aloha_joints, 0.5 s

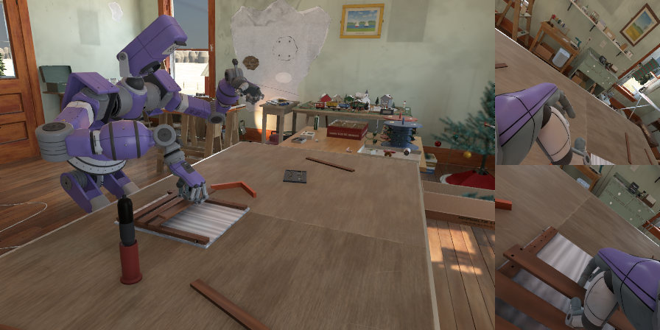R joints 95 64 -67 111 -125 71 -132, 542 -265 805, -11 0 -99, 99 -1 -11, 11, tips 18 28 107, 18 64 108, 6 45 63, -10 43 56. L joints 80 57 -13 120 80 -67 93, 536 163 1092, 17 -92 -34, -94 -26 22, 23, tips 17 -21 106, 17 -73 107, 6 -44 74, -10 -40 66. Torso joints 309. Base. Camera 1098 -1106 1237, -38 88 -29, 91 41 2
[1.393, 1.002, -0.230, 2.096, 1.403, -1.167, 1.621, 0.24, 0.017, -0.021, 0.106, 0.017, -0.073, 0.107, 0.006, -0.044, 0.074, -0.010, -0.040, 0.066, 1.663, 1.114, -1.161, 1.935, -2.176, 1.231, -2.296, 0.12, 0.018, 0.028, 0.107, 0.018, 0.064, 0.108, 0.006, 0.045, 0.063, -0.010, 0.043, 0.056, 0.309, 0.000, 0.000, 0.000]

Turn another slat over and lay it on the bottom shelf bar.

[1.393, 1.002, -0.230, 2.095, 1.403, -1.167, 1.620, 0.24, 0.016, -0.021, 0.107, 0.017, -0.073, 0.107, 0.006, -0.043, 0.074, -0.010, -0.040, 0.065, 1.626, 1.103, -1.172, 1.875, -2.154, 1.162, -2.346, 0.00, 0.017, 0.033, 0.104, 0.018, 0.057, 0.105, 0.007, 0.045, 0.063, -0.010, 0.043, 0.056, 0.309, 0.000, 0.000, 0.000]
